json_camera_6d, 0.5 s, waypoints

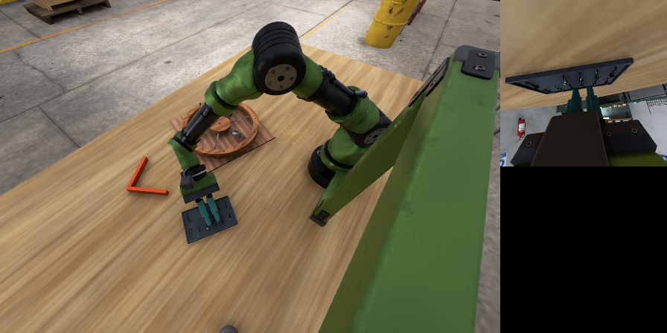R -107 146 506, 32 93 17, 91 -35 23, 14. Camera 534, 0 -55 -83
{"arm": {"position": [-0.107, 0.146, 0.506], "rotation": [-0.280, -0.082, 0.957, 0.905, -0.354, 0.235], "gripper": 0.014}}

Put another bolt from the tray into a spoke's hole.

{"arm": {"position": [-0.106, 0.152, 0.514], "rotation": [-0.280, -0.082, 0.957, 0.906, -0.353, 0.234], "gripper": 0.017}}
